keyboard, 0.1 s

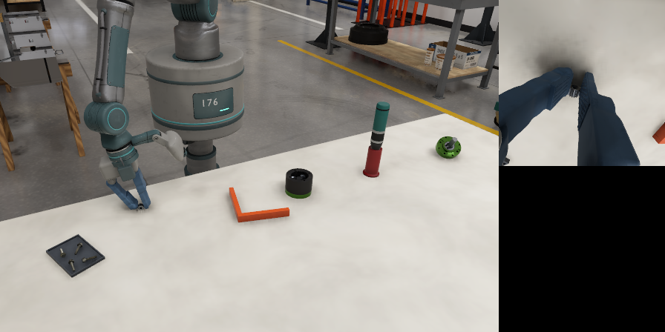R -270 623 883, 21 98 4, 95 -22 21, 14. Base. Camera 635, 0 50 87, 100 -1 0

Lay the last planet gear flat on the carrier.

> r1 x4
